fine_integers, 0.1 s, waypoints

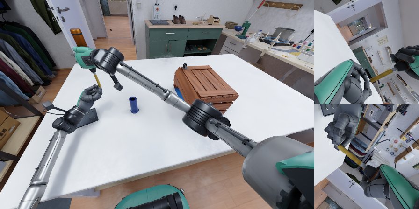R 683 136 1034, 99 0 -13, -2 99 -15, 0, tips 35 63 103, 20 37 68, 6 36 68, -9 32 64, -22 31 61. L 623 132 903, 26 -93 25, -97 -26 4, 0, tips 18 -39 106, 19 -51 108, 6 -45 63, -10 -43 56, -22 -42 51. Base. Head -14 37. Camera 163 -20 1243, 65 -19 -74, -23 -97 4
68337,13601,103406,-1349,16982,-1133,0,3476,6348,10274,1977,3716,6812,555,3564,6828,-936,3205,6402,-2185,3063,6149,62305,13241,90284,11987,-8760,15058,0,1813,-3940,10627,1932,-5141,10796,646,-4524,6287,-1027,-4318,5621,-2190,-4203,5132,0,0,0,-2395,6519

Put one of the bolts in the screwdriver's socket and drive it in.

68320,13627,103467,-1374,16994,-1102,0,3412,6489,10218,2009,4566,5539,516,4657,5950,-1028,4297,5234,-2233,4150,4751,62138,13294,90438,11983,-8770,15067,61,1891,-4438,10423,2071,-4646,10504,644,-4528,6280,-1037,-4340,5587,-2149,-4205,5136,-2,13,0,-2391,6514
